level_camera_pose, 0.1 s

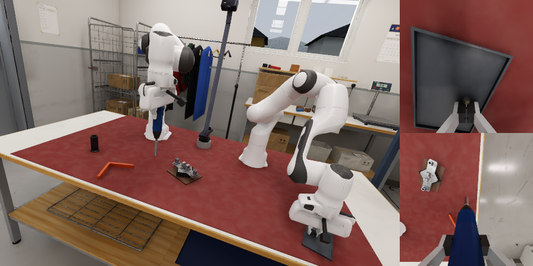R -133 213 722, 0 100 0, -31 0 -95, 34. L 518 560 569, 0 100 1, -94 0 33, 2. Camera 576, 5 35 94, 99 -13 0
R467553430500600500469500405034 L630640392500600501406500533002

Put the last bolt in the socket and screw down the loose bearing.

R467553430500600500469500405024 L630640392500600501406500533000
